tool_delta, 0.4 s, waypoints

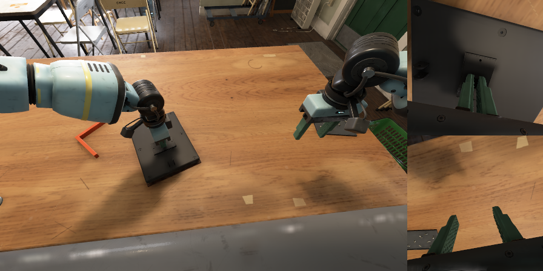R 286 373 277, 1 100 -1, -99 0 -10, 57. L -145 508 337, 0 100 1, -45 -1 89, 7. Base. Head -6 54. Camera 555, 0 81 59, 100 0 0

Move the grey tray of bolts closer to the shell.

R500500500 L502501502500500500515 B500500500
